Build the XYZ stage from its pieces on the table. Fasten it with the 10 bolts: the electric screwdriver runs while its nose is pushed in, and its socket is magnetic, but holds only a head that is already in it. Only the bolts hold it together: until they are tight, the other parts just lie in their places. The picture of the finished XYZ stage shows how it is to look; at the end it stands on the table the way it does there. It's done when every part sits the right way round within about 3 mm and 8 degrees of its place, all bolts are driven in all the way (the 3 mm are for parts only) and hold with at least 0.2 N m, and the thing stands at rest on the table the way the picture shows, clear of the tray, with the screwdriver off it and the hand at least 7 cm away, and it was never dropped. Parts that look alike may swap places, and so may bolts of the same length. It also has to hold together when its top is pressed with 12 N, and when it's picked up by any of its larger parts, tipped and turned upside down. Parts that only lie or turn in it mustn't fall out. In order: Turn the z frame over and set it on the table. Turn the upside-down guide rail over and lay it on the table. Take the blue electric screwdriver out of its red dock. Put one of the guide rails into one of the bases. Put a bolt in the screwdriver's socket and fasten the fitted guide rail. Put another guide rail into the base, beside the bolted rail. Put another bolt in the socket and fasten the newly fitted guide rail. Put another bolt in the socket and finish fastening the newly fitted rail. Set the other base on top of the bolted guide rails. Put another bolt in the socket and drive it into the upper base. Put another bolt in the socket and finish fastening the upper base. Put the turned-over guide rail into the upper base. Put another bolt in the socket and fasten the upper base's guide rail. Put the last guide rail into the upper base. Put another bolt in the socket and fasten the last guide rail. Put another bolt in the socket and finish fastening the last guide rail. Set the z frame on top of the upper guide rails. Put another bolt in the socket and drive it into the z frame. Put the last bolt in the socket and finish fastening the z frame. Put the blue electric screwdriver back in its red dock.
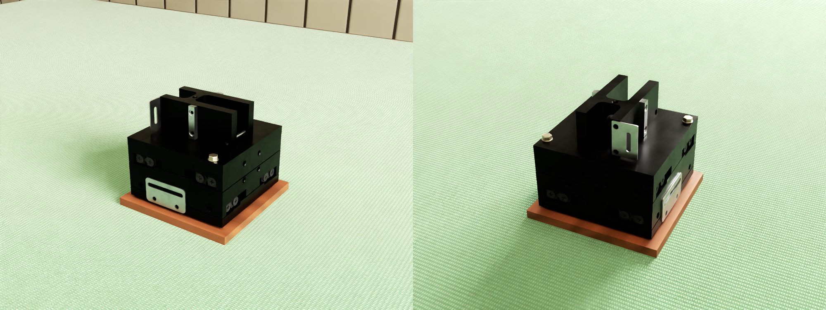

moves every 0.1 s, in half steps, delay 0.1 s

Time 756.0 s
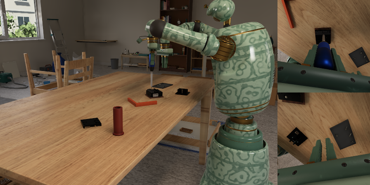C514 R543567685501600500438500578012e603499723 L519555641498600500494500600034e523501569

hold
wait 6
L502498499
L501498497
L501500497
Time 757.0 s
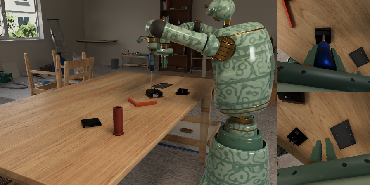C514 R543567685501600500438500578012e603499723 L519555642498600500494500600034e523501569

L501502496
L501502496
L501502497
L502502499
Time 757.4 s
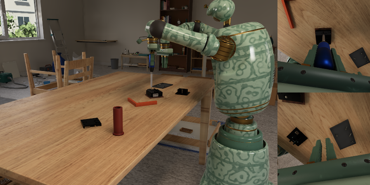C514 R543567685501600500438500578012e603499723 L518556641498600500494500600034e523502569

L502504499
L501504497
L502496499
hold
